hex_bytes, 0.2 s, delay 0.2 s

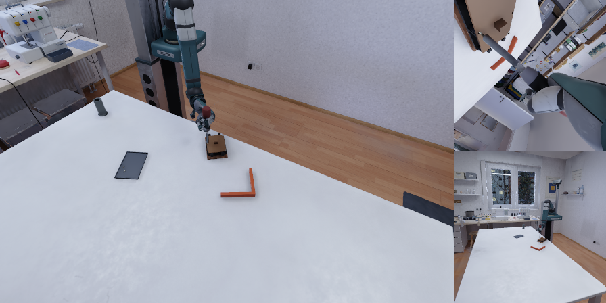R -101 613 737, -33 1 -94, 94 -6 -33, 0, tips 35 65 102, 20 40 64, 6 40 63. Base. Camera 780, 1 71 70, 100 -2 0

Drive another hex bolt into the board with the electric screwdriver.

8017F8805800800800FFF800800800800800800800800800800800800
